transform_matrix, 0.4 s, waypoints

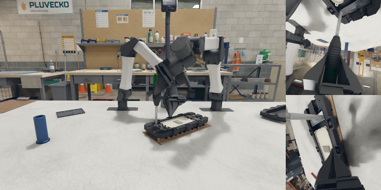R 310 -32 55, 58 14 -80, -71 -39 -59, 2. L 377 -100 180, -16 -81 -57, 98 -21 2, 35. Camera 1019 -143 312, -97 -3 -22, -3 100 0
right matrix: 0.398 -0.708 0.584 0.310 -0.908 -0.393 0.144 -0.032 0.127 -0.588 -0.799 0.055; gripper: 0.002
left matrix: 0.133 0.978 -0.162 0.377 0.551 -0.209 -0.808 -0.100 -0.824 0.018 -0.566 0.180; gripper: 0.035

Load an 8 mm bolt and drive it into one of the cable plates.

right matrix: 0.399 -0.709 0.582 0.310 -0.909 -0.392 0.145 -0.032 0.125 -0.586 -0.800 0.055
left gripper: 0.025
